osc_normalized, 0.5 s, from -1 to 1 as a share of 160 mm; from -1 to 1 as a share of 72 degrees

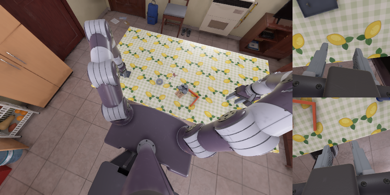R 389 -417 294, 1 -1 -100, -13 -99 1, 42. L 400 391 154, 0 0 -100, -34 -94 0, 53. Base. Camera -4 20 874, 35 13 -93, 35 -94 0

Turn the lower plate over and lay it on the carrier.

[0.001, -0.002, -0.001, 0.000, 0.000, 0.000, 0.11, 0.237, -0.579, -0.173, 0.002, -0.001, -0.421, -0.69, 0.000, 0.000, 0.000]
